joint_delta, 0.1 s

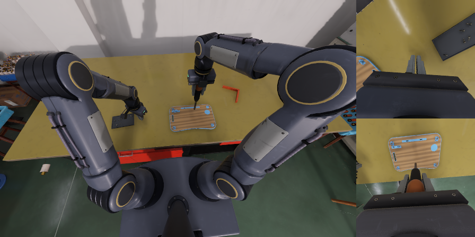R joints -34 21 -19 93 -13 73 21, 443 -140 277, 0 0 -100, 0 -100 0, 34. L joints -21 39 -25 107 -8 38 -25, 446 194 75, -1 0 -100, 54 84 -1, 4. Torso joints 480. Base. Camera 40 -6 718, 51 -5 -86, -9 -100 0

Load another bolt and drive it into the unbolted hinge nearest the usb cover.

R500500500499500501500490 L567478542500448504340503 B500500500
